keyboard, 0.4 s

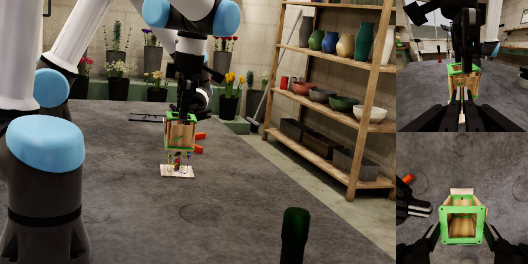R -16 269 1190, -5 100 -1, 12 -1 -99, 74. L -3 307 1278, -15 9 -98, -99 0 15, 4. Camera 439, 3 26 97, 100 -10 0

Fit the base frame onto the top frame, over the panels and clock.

R> d3 f1 k1 j5 x10 L> z3
